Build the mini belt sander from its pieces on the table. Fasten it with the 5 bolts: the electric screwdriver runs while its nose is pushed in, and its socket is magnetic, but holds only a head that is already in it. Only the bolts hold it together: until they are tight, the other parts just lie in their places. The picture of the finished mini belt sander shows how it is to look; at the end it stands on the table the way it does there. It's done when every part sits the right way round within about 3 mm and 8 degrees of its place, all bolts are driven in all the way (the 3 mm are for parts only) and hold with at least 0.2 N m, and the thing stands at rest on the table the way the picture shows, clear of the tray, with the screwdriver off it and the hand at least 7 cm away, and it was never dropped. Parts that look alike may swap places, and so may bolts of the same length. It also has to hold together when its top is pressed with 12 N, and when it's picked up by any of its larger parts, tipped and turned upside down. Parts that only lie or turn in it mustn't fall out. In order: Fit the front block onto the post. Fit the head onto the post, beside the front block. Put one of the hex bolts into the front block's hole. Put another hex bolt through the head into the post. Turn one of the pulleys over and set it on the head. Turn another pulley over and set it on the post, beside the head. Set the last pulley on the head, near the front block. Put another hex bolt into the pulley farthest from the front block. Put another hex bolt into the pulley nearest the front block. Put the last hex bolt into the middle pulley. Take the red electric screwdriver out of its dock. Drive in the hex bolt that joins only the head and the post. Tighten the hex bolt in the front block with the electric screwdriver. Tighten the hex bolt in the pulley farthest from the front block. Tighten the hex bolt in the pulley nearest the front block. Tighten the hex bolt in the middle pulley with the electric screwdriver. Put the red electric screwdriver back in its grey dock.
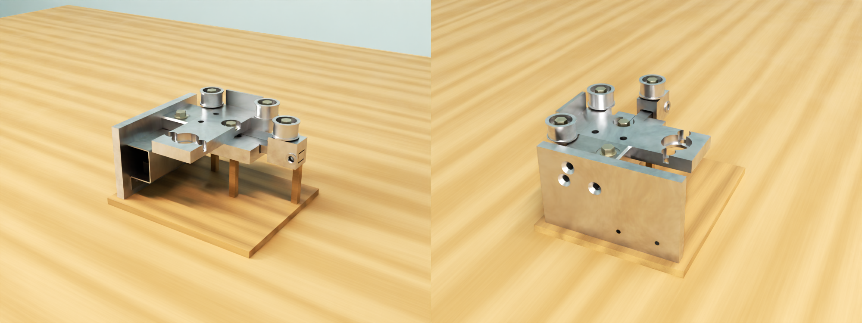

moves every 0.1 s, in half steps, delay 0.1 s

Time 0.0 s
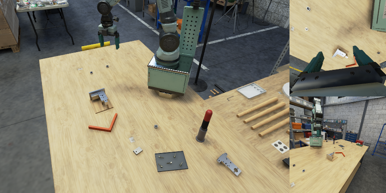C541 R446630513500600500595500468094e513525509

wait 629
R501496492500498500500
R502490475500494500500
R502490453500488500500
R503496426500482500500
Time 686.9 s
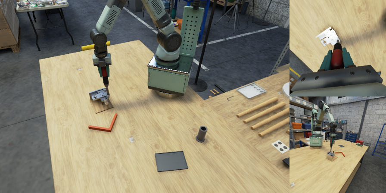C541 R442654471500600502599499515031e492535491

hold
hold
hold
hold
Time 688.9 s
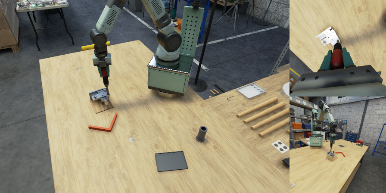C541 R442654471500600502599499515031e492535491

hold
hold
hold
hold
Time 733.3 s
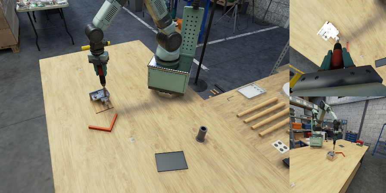C541 R442643459501600503600499490031e497533488

R547462455505500491500
R568466439508500490500
R578474435510500490500
R584482432510500490500
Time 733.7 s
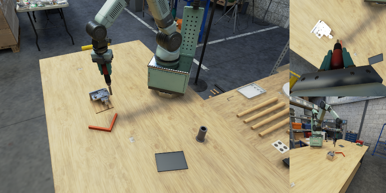C541 R454636448507599508599494490031e503532484

R588488434511500492500
R590490435511500494500
R590492437511498496500
R589492442512498498500
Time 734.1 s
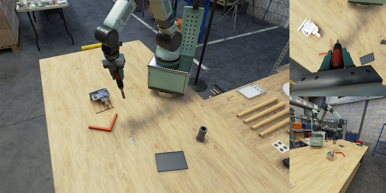C541 R472634434511598516599490490031e508532478

R592494443510500500500
R591496449508500501500
R593498451509500503500
R591498453507500505500
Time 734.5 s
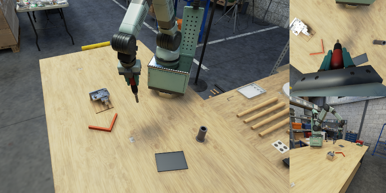C541 R491634423511597523599492489031e514533472

R598500454505500505500
R602502458503500506500
R601502460501500506500
R597502463497502509500
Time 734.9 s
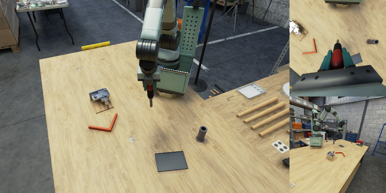C541 R512634414506597525599497489031e520534467

R597502465495502507500
R600502468495500507500
R601504472493500505500
R605508475491500506500
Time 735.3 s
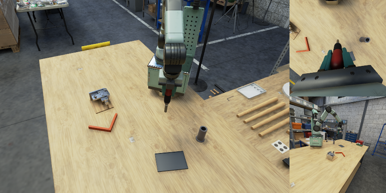C541 R533635407501598522599502488031e528535463

R604512480489500504500
R607514483488500502500
R607514487488500502500
R604514490486500500500
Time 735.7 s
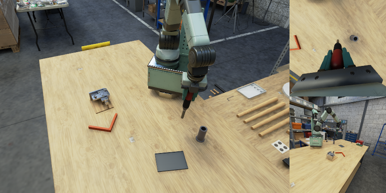C541 R555638403498599513599503488031e537536461

R602518490486500498500
R592524494487500496500
R573528497491500497500
R551528499493500497500
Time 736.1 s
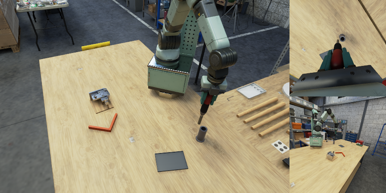C541 R574643401499600505599501488031e545538459

R530526499
R510516498498500498500
R502506500
R500500500
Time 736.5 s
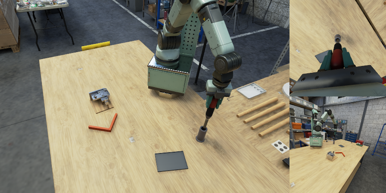C541 R578647401500600502599500488031e547539457

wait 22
R500506500
R498516500
R498534500
R498548500500502500500
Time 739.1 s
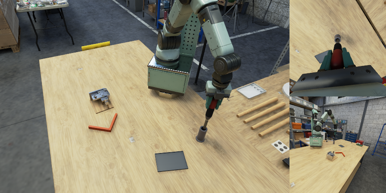C541 R577650401501600502599500488031e547541455

R500558500
R500564500
R500558500
R500548500
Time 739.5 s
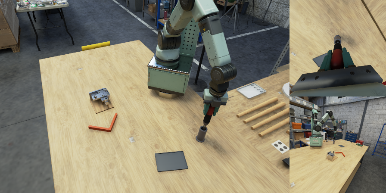C541 R577663401501600502599500487031e550546449

R500534500
R500522502
R500512500
R500508500
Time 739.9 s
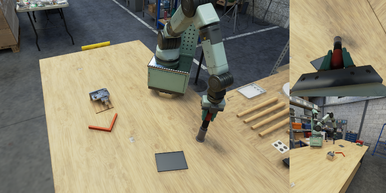C541 R577670401501600502599500487031e551549446

hold
R500500500
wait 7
R500502500500500500529
hold
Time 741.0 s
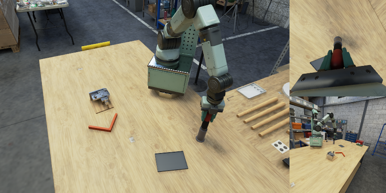C541 R577670401500600502599500487031e551549446

hold
R500500500
hold
hold
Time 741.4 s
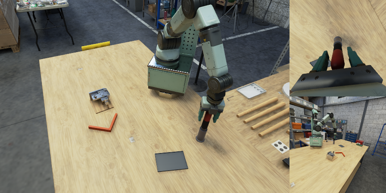C541 R577671401500600502599500487060e551549445

R500492500
R500476500
R500454500
R500434502
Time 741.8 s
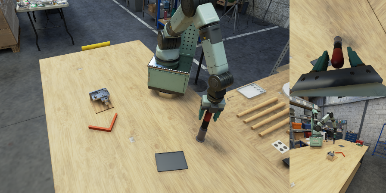C541 R577666401500600502599500487060e550547448

R500426500
R500436500
R502448500
R502462500
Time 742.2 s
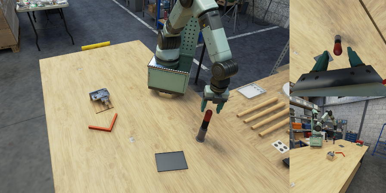C541 R577652401500600502599500487060e548541455

R500478500
hold
hold
R500500500
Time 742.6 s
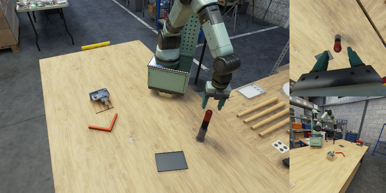C541 R577649401500600502599500487060e547540456

hold
hold
hold
hold
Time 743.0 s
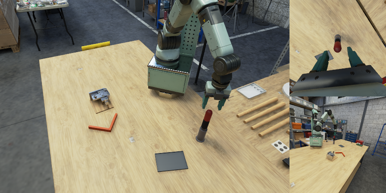C541 R577649401500600502599500487060e547540456

hold
hold
hold
hold
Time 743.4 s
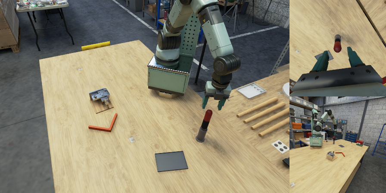C541 R577649401500600502599500487060e547540456

done
